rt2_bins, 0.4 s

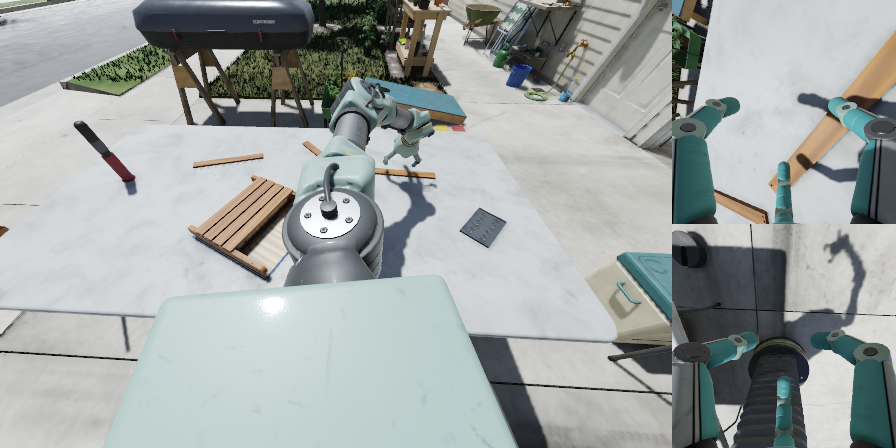R 649 -111 891, 0 0 -100, -59 -81 0, 66, tips 0 -41 143, 36 21 143, -35 21 143. L 364 846 823, 13 56 -82, 75 -59 -29, 110, tips 0 63 147, 54 -31 146, -55 -32 147. Base. Head 85 51. Camera 32 79 1354, 5 63 -77, 100 -9 0

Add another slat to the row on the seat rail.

0 128 128 128 128 128 128 137 128 128 128 128 128 128 128 128 128 134 146 117 128 128 128 57 128 128 128 128 128 128 128 128 128 128 128 128 128 128
